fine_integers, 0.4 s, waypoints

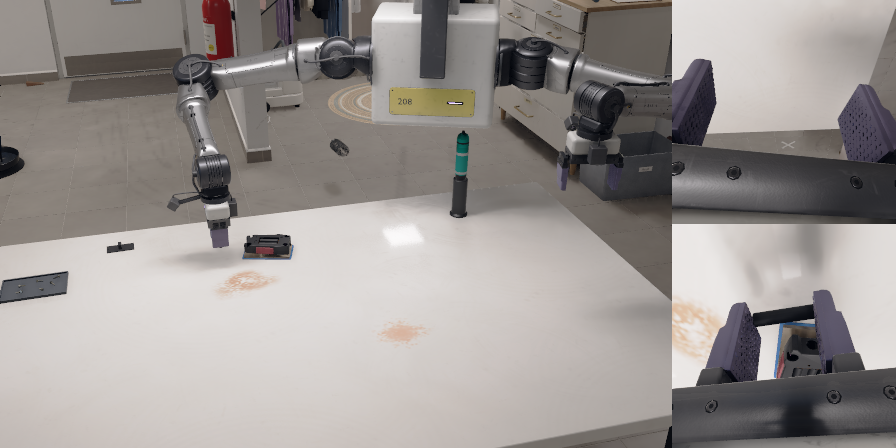R 356 -487 62, 1 0 -100, -92 -39 0, 42. L 401 340 276, 0 0 -100, -14 99 0, 94. Base. Camera 1919 73 948, -87 -15 -46, -16 99 -2
35587,-48666,6245,-26176,17325,-70,4203,40074,34047,27586,-2260,31286,0,9400,0,0,0

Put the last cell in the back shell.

33375,-44087,6900,-30256,8190,89,3627,40065,34051,27586,-2260,31286,0,9400,-13,-6,0
